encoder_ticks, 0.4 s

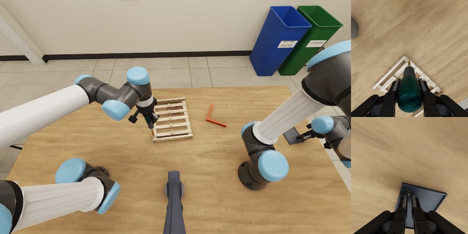R joints -87 6 137 139 79 -112, 262 -768 30, 19 9 -98, -42 91 0, 8. L joints 31 -14 123 108 90 -9, 307 116 210, -1 1 -100, 64 77 0, 37. Camera -91 -2 850, 53 -2 -85, -3 -100 0
1062,2117,3607,3624,2942,774,8,2403,1891,3442,3282,3076,1949,37

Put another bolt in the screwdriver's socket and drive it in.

1062,2117,3607,3624,2942,774,9,2405,1893,3443,3284,3076,1950,27
